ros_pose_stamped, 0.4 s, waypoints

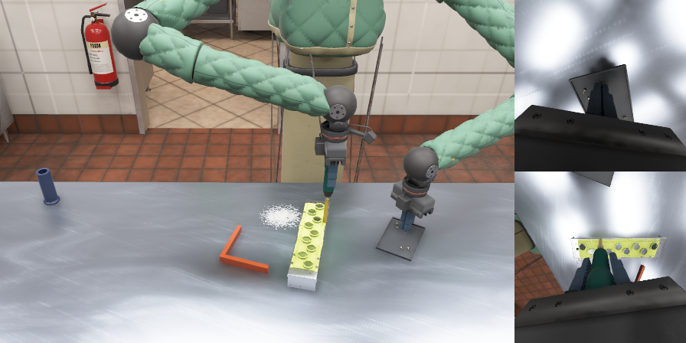R 633 -48 191, 1 0 -100, 100 0 1, 34. L 615 181 15, 0 -1 -100, 86 51 0, 2. Base. Camera 1618 -223 877, -83 -1 -56, -1 100 0
right_pose: {position: {x: 0.6331, y: -0.0479, z: 0.1908}, orientation: {x: 0.706, y: 0.708, z: 0.004, w: 0.002}}
right_gripper: {position: 0.0342}
left_pose: {position: {x: 0.6153, y: 0.1814, z: 0.0151}, orientation: {x: 0.494, y: 0.870, z: -0.004, w: 0.005}}
left_gripper: {position: 0.0017}
base: {forward: 0.0000, left: 0.0000, turn_left: 0.000}

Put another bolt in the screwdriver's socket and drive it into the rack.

right_pose: {position: {x: 0.6323, y: -0.0471, z: 0.1894}, orientation: {x: 0.708, y: 0.706, z: 0.005, w: 0.002}}
right_gripper: {position: 0.0000}
left_pose: {position: {x: 0.6153, y: 0.1810, z: 0.0176}, orientation: {x: 0.494, y: 0.870, z: -0.004, w: 0.005}}
left_gripper: {position: 0.0000}
